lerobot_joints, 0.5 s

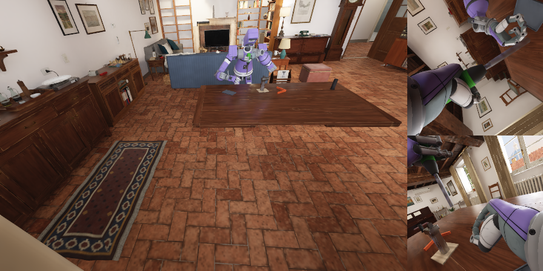R joints 61 36 -16 90 105 -56 1, 573 -115 902, -13 89 -43, 92 26 27, 0, tips 18 40 106, 19 53 108, 7 44 64, -11 42 57. L joints 98 17 -40 103 51 -54 -77, 638 -69 1125, 96 -25 -12, 26 96 9, 0, tips 14 -39 123, 17 -47 124, 7 -40 76, -10 -39 73. Torso joints 324. Base. Camera 2536 -363 1571, -80 -9 -59, -7 100 -5
{"right_j1.pos": 61.4, "right_j2.pos": 35.9, "right_j3.pos": -15.8, "right_j4.pos": 90.0, "right_j5.pos": 105.0, "right_j6.pos": -56.1, "right_j7.pos": 1.2, "right_grip.pos": 0, "right_thumb_x.pos": 17.7, "right_thumb_y.pos": 40.5, "right_thumb_z.pos": 105.9, "right_index_x.pos": 19.4, "right_index_y.pos": 52.6, "right_index_z.pos": 107.8, "right_middle_x.pos": 6.5, "right_middle_y.pos": 44.3, "right_middle_z.pos": 63.7, "right_ring_x.pos": -10.6, "right_ring_y.pos": 42.4, "right_ring_z.pos": 57.0, "left_j1.pos": 98.4, "left_j2.pos": 16.8, "left_j3.pos": -39.9, "left_j4.pos": 102.6, "left_j5.pos": 51.5, "left_j6.pos": -54.0, "left_j7.pos": -77.0, "left_grip.pos": 0, "left_thumb_x.pos": 13.9, "left_thumb_y.pos": -39.2, "left_thumb_z.pos": 122.9, "left_index_x.pos": 17.5, "left_index_y.pos": -47.1, "left_index_z.pos": 124.3, "left_middle_x.pos": 6.7, "left_middle_y.pos": -40.1, "left_middle_z.pos": 75.7, "left_ring_x.pos": -9.7, "left_ring_y.pos": -39.0, "left_ring_z.pos": 72.9, "t1.pos": 323.6, "forward.pos": 0.0, "left.pos": 0.0, "turn_left.pos": 0.0}

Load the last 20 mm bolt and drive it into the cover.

{"right_j1.pos": 53.6, "right_j2.pos": 33.0, "right_j3.pos": -16.4, "right_j4.pos": 101.8, "right_j5.pos": 95.3, "right_j6.pos": -35.8, "right_j7.pos": 24.8, "right_grip.pos": 0, "right_thumb_x.pos": 18.4, "right_thumb_y.pos": 43.6, "right_thumb_z.pos": 103.9, "right_index_x.pos": 19.9, "right_index_y.pos": 49.6, "right_index_z.pos": 105.5, "right_middle_x.pos": 6.5, "right_middle_y.pos": 44.3, "right_middle_z.pos": 63.6, "right_ring_x.pos": -10.6, "right_ring_y.pos": 42.4, "right_ring_z.pos": 56.9, "left_j1.pos": 98.7, "left_j2.pos": 16.7, "left_j3.pos": -39.8, "left_j4.pos": 102.5, "left_j5.pos": 51.7, "left_j6.pos": -54.4, "left_j7.pos": -76.8, "left_grip.pos": 0, "left_thumb_x.pos": 22.0, "left_thumb_y.pos": -64.4, "left_thumb_z.pos": 111.8, "left_index_x.pos": 22.5, "left_index_y.pos": -22.7, "left_index_z.pos": 111.1, "left_middle_x.pos": 6.9, "left_middle_y.pos": -40.9, "left_middle_z.pos": 70.9, "left_ring_x.pos": -9.7, "left_ring_y.pos": -40.5, "left_ring_z.pos": 66.0, "t1.pos": 323.7, "forward.pos": -0.1, "left.pos": 0.2, "turn_left.pos": 0.0}
